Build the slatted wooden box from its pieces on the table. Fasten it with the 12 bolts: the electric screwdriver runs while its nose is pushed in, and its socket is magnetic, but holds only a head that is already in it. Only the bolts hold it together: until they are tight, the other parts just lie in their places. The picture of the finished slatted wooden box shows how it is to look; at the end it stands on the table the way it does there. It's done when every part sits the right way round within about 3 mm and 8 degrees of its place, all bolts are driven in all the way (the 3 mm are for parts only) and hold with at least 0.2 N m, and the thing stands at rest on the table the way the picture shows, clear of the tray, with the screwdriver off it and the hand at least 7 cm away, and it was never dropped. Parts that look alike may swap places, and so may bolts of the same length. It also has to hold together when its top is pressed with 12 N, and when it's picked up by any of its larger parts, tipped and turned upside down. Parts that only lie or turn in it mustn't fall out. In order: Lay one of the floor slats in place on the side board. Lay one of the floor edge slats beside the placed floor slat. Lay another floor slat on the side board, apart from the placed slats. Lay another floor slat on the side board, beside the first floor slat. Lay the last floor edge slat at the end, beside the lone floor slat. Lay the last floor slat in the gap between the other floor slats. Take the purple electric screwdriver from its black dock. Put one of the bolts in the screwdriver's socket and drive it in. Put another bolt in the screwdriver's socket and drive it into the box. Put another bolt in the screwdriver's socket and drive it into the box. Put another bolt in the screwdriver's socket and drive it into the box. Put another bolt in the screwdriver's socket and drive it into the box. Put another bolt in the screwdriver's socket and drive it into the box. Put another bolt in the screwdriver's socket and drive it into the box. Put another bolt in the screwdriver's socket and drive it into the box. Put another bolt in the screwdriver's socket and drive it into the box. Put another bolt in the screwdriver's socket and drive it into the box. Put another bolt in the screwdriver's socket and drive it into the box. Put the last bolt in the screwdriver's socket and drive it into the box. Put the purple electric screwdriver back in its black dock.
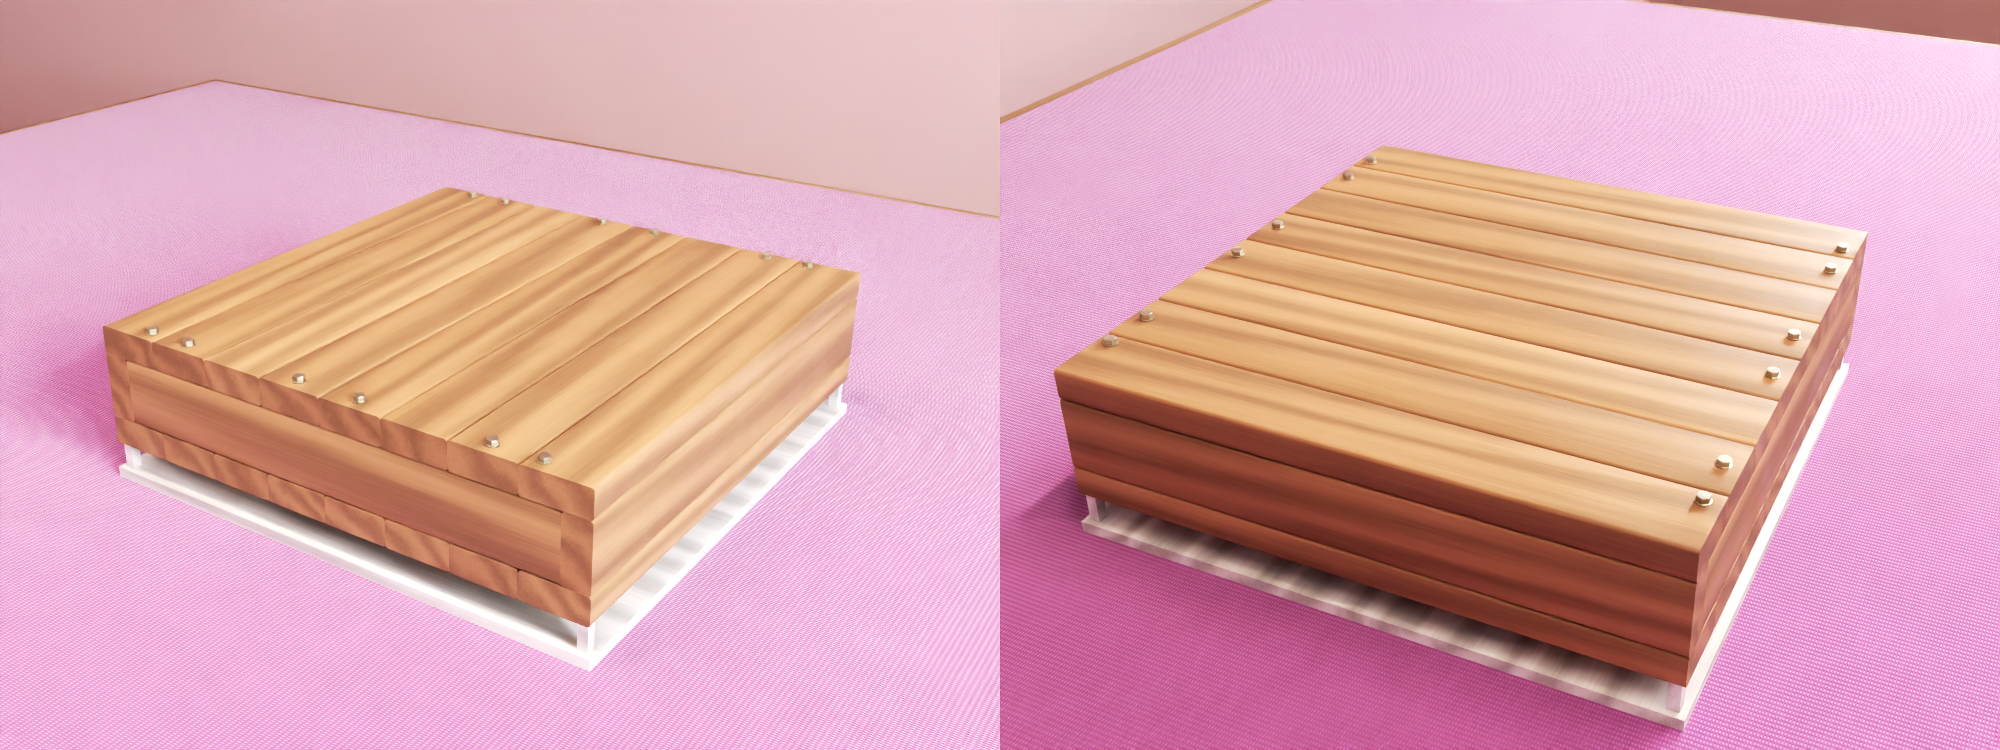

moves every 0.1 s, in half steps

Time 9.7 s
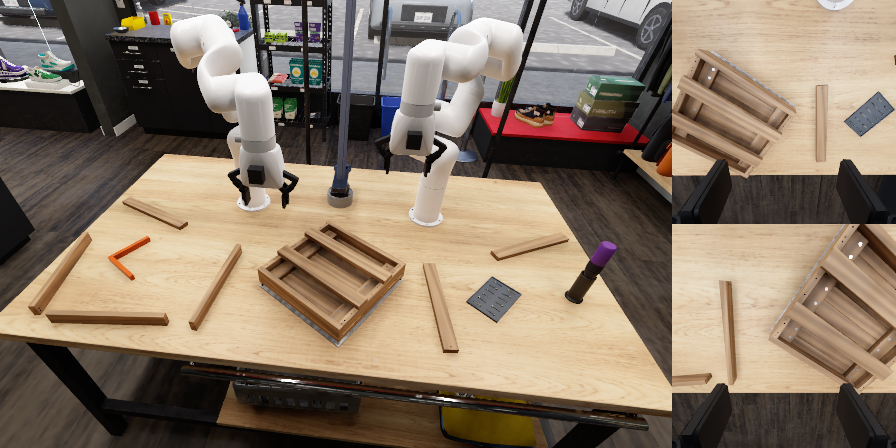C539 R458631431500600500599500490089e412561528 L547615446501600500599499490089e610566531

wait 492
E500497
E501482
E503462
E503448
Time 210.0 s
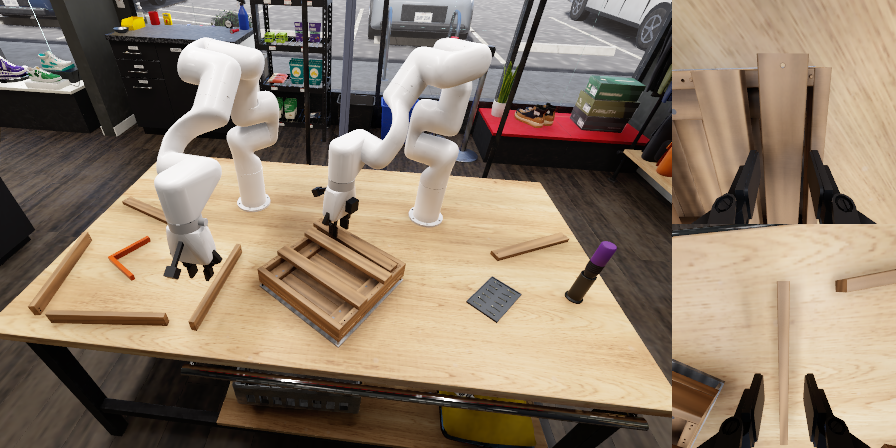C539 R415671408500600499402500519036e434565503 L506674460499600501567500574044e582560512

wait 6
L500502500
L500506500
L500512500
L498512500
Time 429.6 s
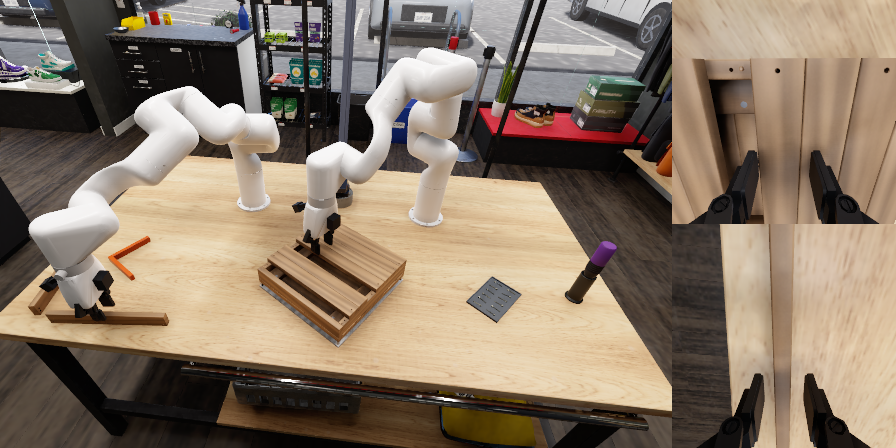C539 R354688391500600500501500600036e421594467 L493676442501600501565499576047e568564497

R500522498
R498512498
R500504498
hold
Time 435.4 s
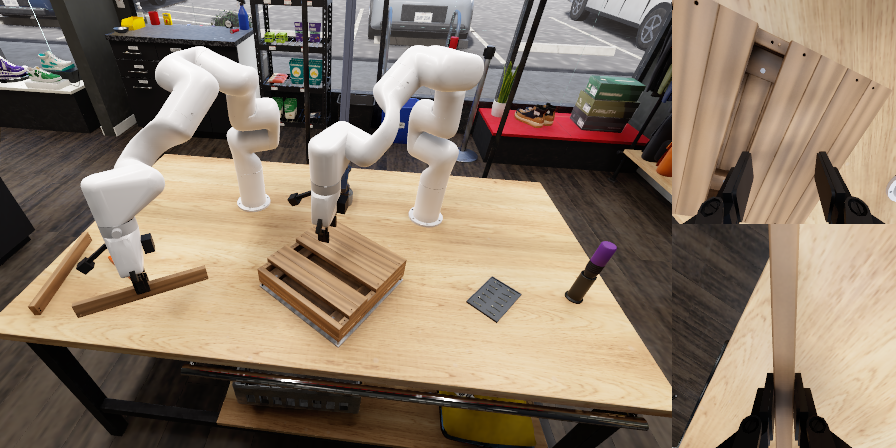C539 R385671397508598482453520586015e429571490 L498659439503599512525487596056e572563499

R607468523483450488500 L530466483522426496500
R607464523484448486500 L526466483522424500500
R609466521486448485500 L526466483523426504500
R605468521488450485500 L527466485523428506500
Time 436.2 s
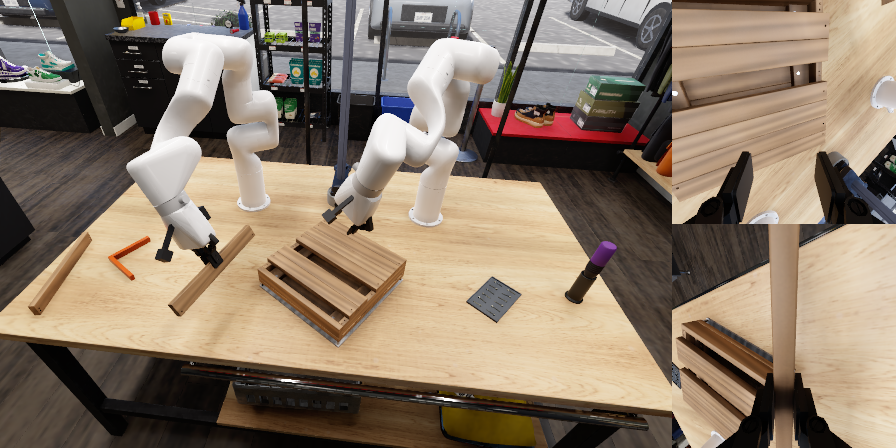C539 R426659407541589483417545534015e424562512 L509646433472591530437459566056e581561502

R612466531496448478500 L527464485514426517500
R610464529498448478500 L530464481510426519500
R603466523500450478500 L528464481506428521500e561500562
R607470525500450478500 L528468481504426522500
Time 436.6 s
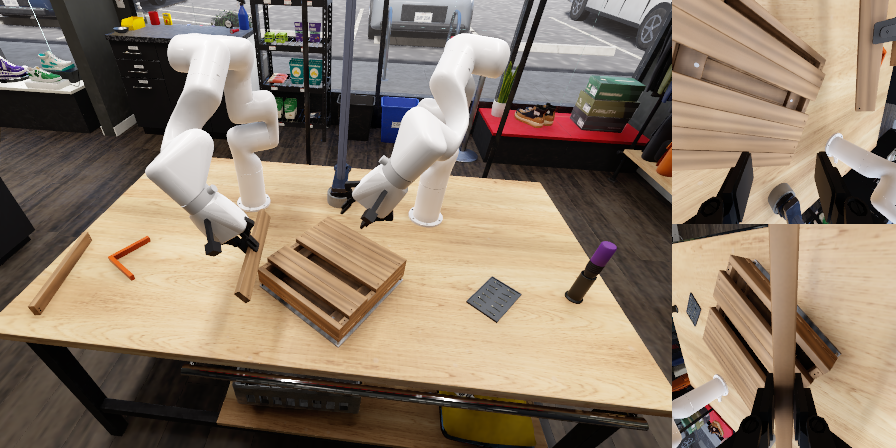C539 R452651413559581502419559497015e426562512 L515637429445582512419443517056e592560513

R603474523502452480500 L526470483502428522500
R605472521504454481500 L526472481500428520500
R603478525507460485500e535514466 L520480478498438518500
R602488532505470487500 L504494479495450515500
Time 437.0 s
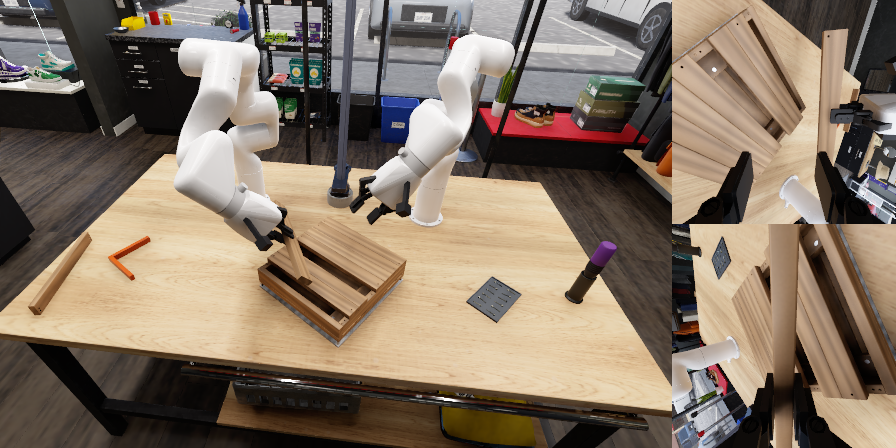C539 R471646418564574521430568477015e431564505 L519632425435575486427434483056e602563527

R594498534503480492500 L488512479495464511500
R586508537502490496500 L472524479494478505500
R570512535502496498500 L468536481498490500500
R555510526 L468534485498496500500
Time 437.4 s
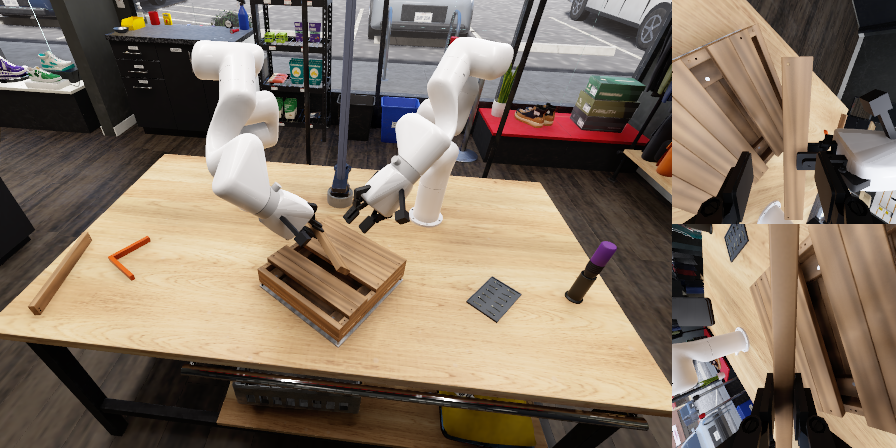C539 R491648426565570529436571471015e434565506 L515638421436571472435430471056e599562524

R531504513 L477522490
R515502507 L488512497
R502500502 L496504498
hold
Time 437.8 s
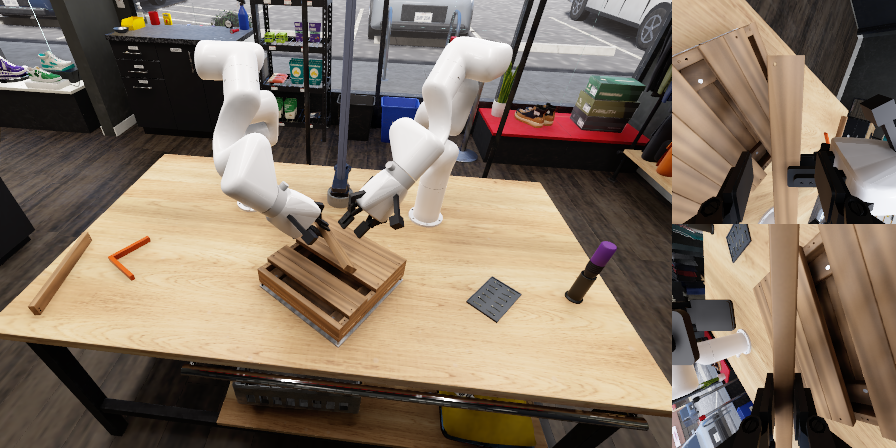C539 R493648427565570528436571471015e435564507 L512640420436571471435430471056e597561521

hold
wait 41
L500500498
L494506497
L487514493
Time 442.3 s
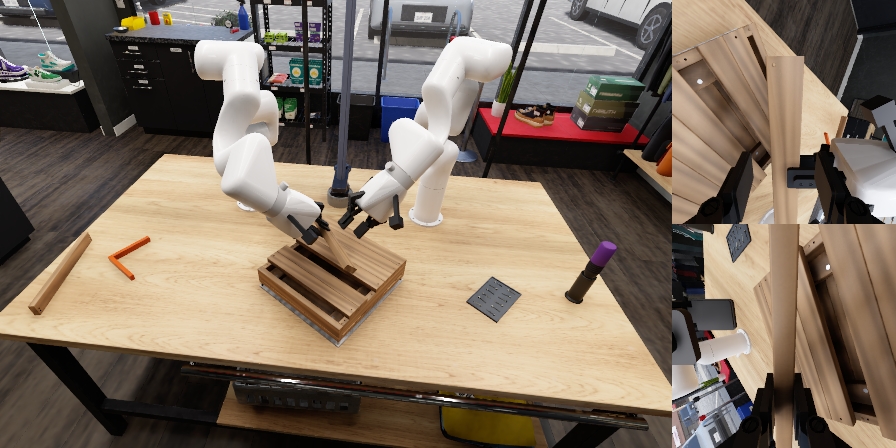C539 R494648427565570529436571471015e435564507 L512640419436571471435429471056e597561520

R500500500 L479524490502500500500
L474528485
L472530485
L476524486500500502500
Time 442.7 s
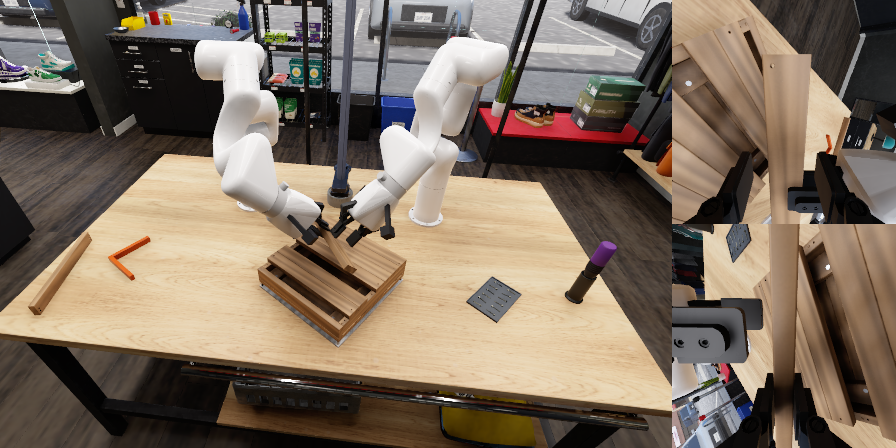C539 R494648427565571529436571471015e435564507 L507646417436571472435430471056e591560513

L483514492
L490506497
hold
hold
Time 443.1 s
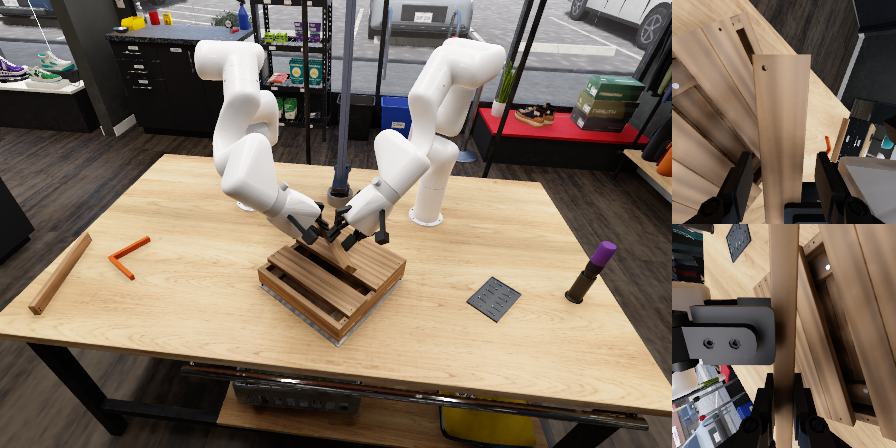C539 R494648427565570529436571471015e435564507 L504648416435571472436429471056e588560510

hold
L500500500500500500460
L500500500500500500460
L500500500500500500460
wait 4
L500500500500500500460
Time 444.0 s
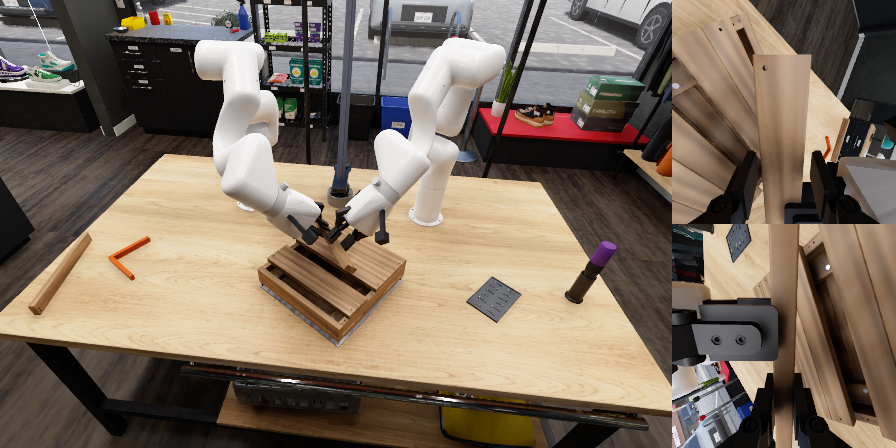C539 R494648427565570529436571471015e435564507 L504648416435571472436429471044e588560510

L500500500500500500460
L500500500500500500462
hold
hold
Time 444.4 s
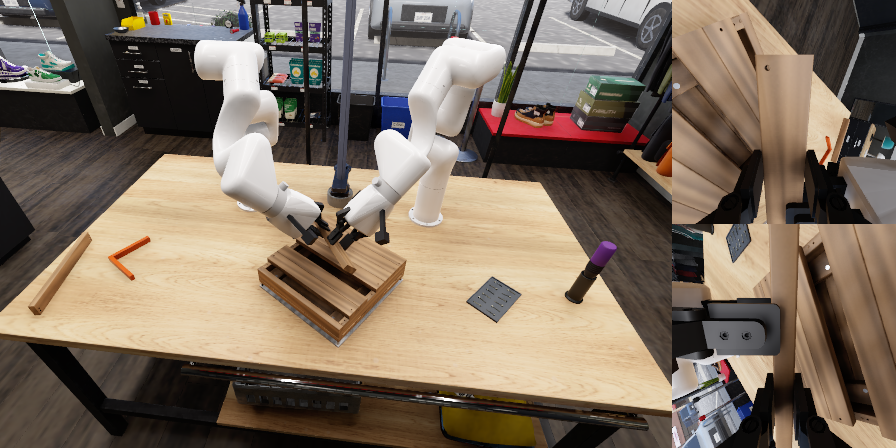C539 R493648427565571528436571471015e435564507 L504648416435571472436429471037e588560510

hold
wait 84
R502500500500500500522
hold
hold
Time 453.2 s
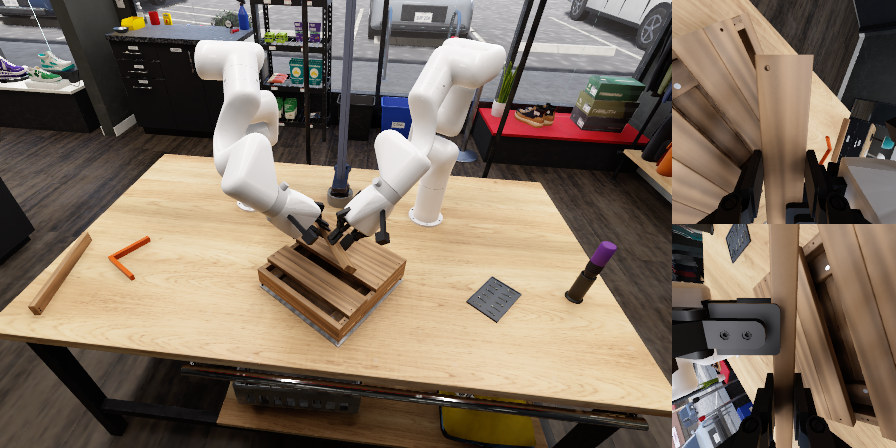C539 R494648427565571528435571471016e435564507 L505648416435571472436429470037e588560510

L498498500
hold
hold
R498500500
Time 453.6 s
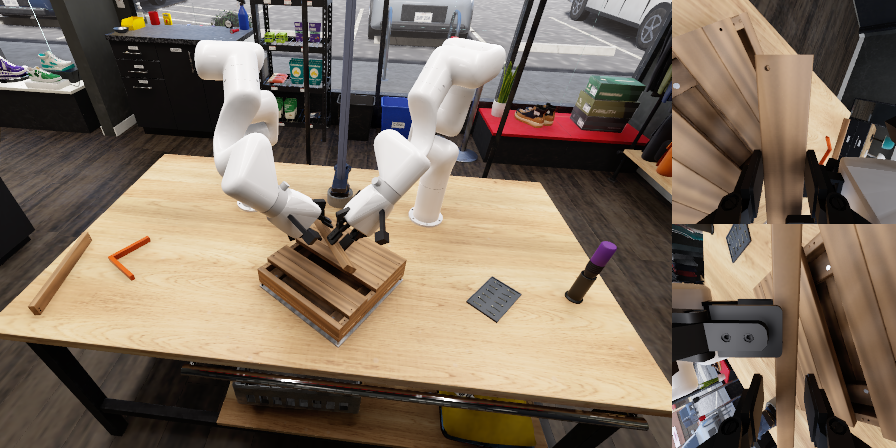C539 R494648427565571528436571471037e435564507 L504648416435571472436429471037e588560510

R496498500
R492492499
R481482494
R471474489500500500503 L500502498500498498500
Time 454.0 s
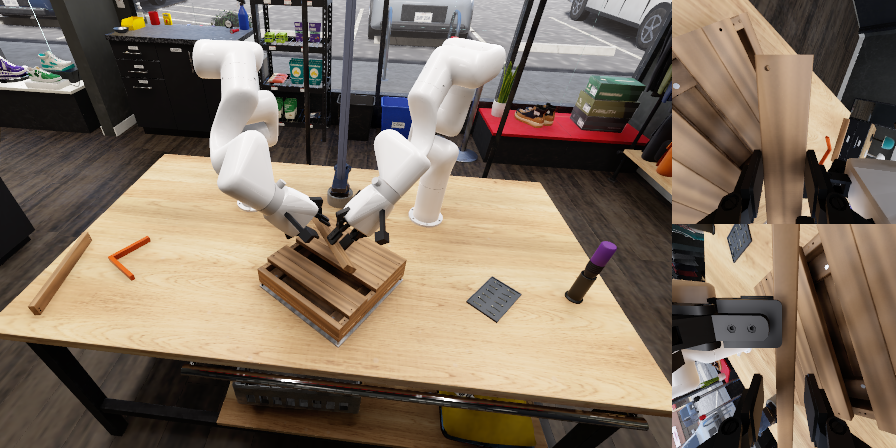C539 R491645427565571528436571471037e434564507 L504648416435571472436429470037e588560510

R454470487498500502503 L495506488503494492500
R440472488498502504503 L488510479508490483500
R427482490497502506497 L478514464513484474500
R421496496499502506500 L469522455519480470500
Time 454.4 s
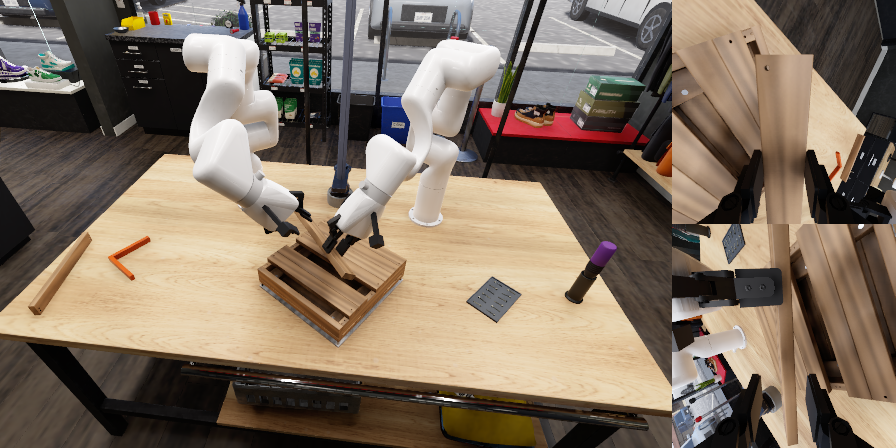C539 R478641424563573526433568471040e431563509 L501651410449581472429442460037e584560506

R417504497497504508500 L462526446525476465500
R411508495497504510500 L461524438528474459500
R407512496497504510500 L463526434532472456500
R395516497495506513500 L462534430536468456500
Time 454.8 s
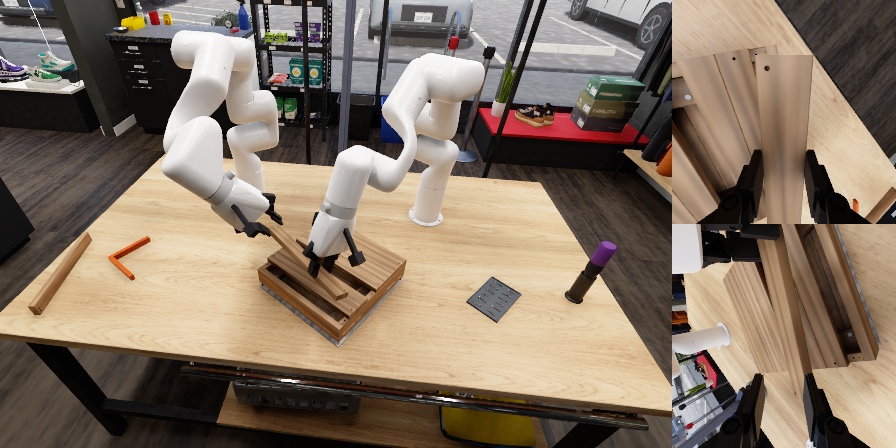C539 R459643424559578522428563472036e427562511 L493657397479597484427474437037e569566490

R391516495495506513500 L463540437534470462500
R389520496495506515500 L469544453527478471500
R391520495495506515500 L479544468516488482500
R393518495495504515500 L488536481507494491500
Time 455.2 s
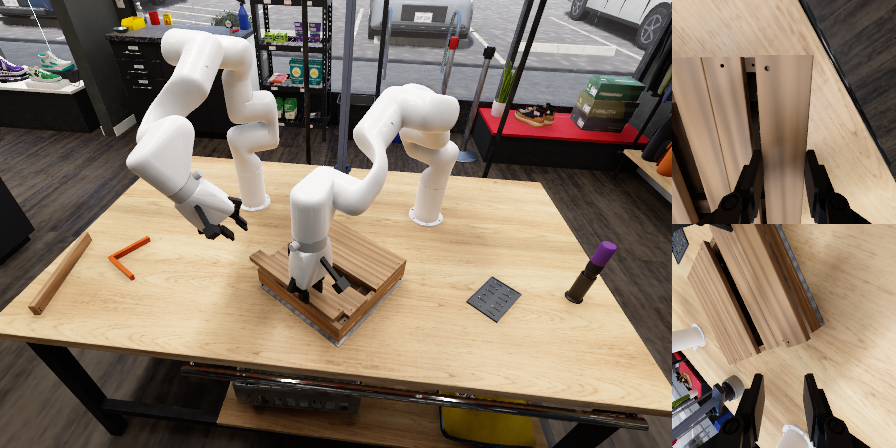C539 R436647423552584516421554473036e424562512 L488666388500600499434499424037e553582473

R391520495497504514500 L495524490
R391520493497506512500 L498512496
R391522493495506513500 L498504500500500502500
R385522496495506515500e500506478 L500502500
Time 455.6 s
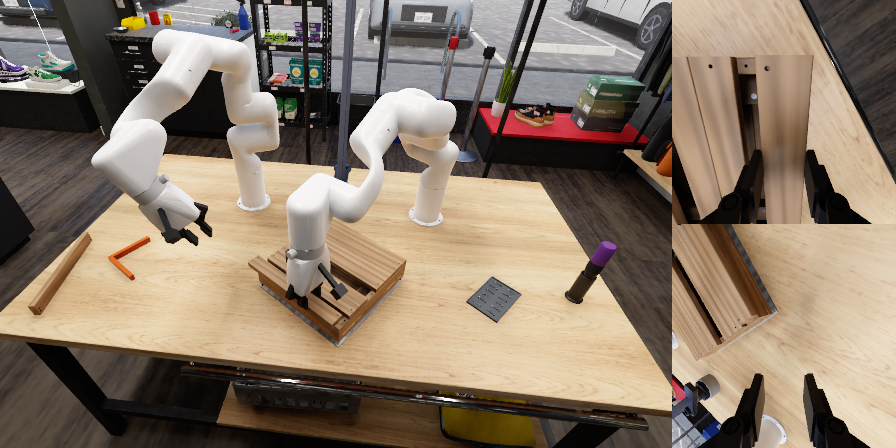C539 R412651422544589512415546475036e422563509 L487669388500600500435500424037e551585471

R389522496495506515500
R392522491497506514500
R388524490497506514500
R389524492495506515500
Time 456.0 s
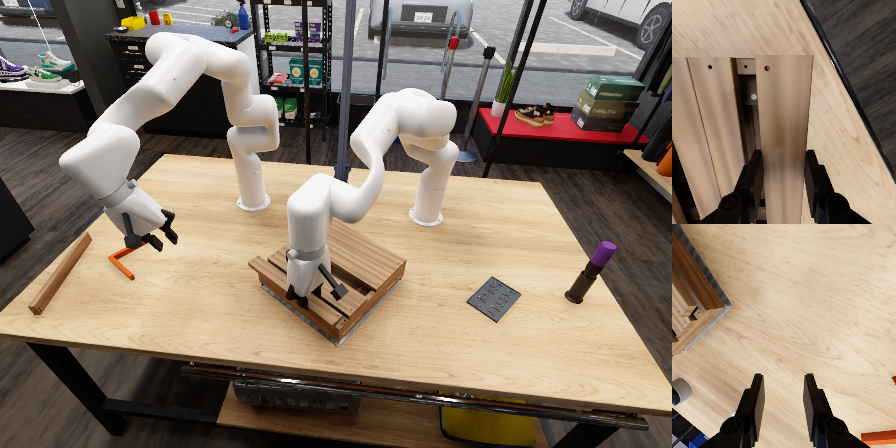C539 R389656420536593509410537478036e422565502 L487669388500600500435500424037e551585471

R385522496495506515500
R385520496497506514500
R389520496497506514500
R389520496497506514500e485528455
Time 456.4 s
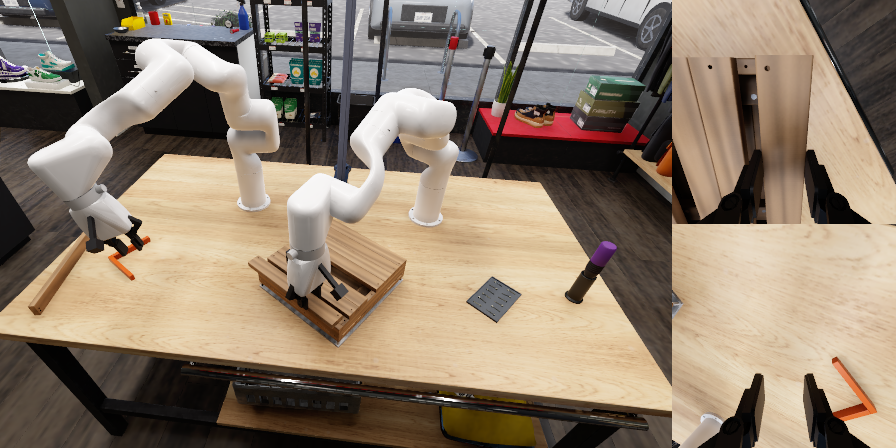C539 R366660419527596505406527481036e419570493 L487669388500600500435500424037e551585471

R389518498495506515500
R393522497495506515500
R391522499497506514500
R393522497497506514500
